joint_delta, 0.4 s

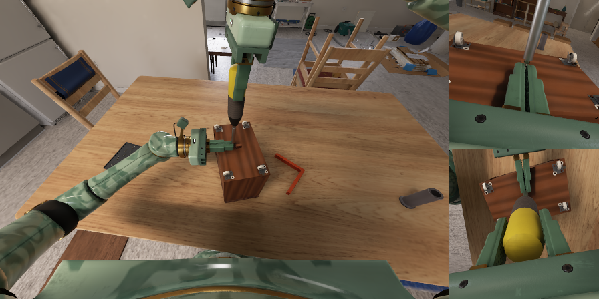R joints 119 18 -83 94 -108 119 -60, 440 -24 390, -1 9 -100, 99 14 0, 37. L joints 38 34 -50 103 -68 46 -90, 440 -15 194, 5 -100 -3, -100 -5 0, 2. Torso joints 301. Base. Head 0 54. Camera 154 0 566, 59 0 -81, 0 -100 0

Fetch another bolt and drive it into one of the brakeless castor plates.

R493502499506498494505463 L497497503497505503493501 B500500500 E500499
